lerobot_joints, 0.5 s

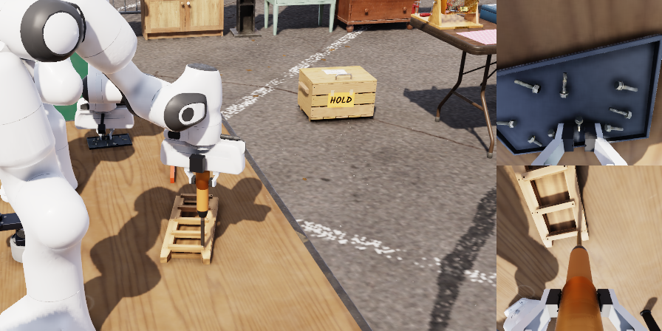R joints 17 -12 16 150 6 42 -31, 416 -129 222, -1 1 -100, 87 -50 -1, 34. L joints -49 20 -5 157 26 4 0, 247 684 15, 0 0 -100, -98 18 0, 10. Camera 111 -1511 940, 26 86 -43, 96 -28 2
{"right_j1.pos": 16.9, "right_j2.pos": -11.9, "right_j3.pos": 16.3, "right_j4.pos": 149.5, "right_j5.pos": 5.6, "right_j6.pos": 42.1, "right_j7.pos": -31.4, "right_grip.pos": 43, "left_j1.pos": -49.2, "left_j2.pos": 20.4, "left_j3.pos": -4.5, "left_j4.pos": 156.6, "left_j5.pos": 25.9, "left_j6.pos": 3.6, "left_j7.pos": 0.2, "left_grip.pos": 12}

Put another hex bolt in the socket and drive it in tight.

{"right_j1.pos": 17.0, "right_j2.pos": -12.4, "right_j3.pos": 16.4, "right_j4.pos": 149.7, "right_j5.pos": 5.6, "right_j6.pos": 42.2, "right_j7.pos": -31.2, "right_grip.pos": 0, "left_j1.pos": -49.4, "left_j2.pos": 20.7, "left_j3.pos": -4.3, "left_j4.pos": 156.5, "left_j5.pos": 26.0, "left_j6.pos": 3.4, "left_j7.pos": 0.1, "left_grip.pos": 12}
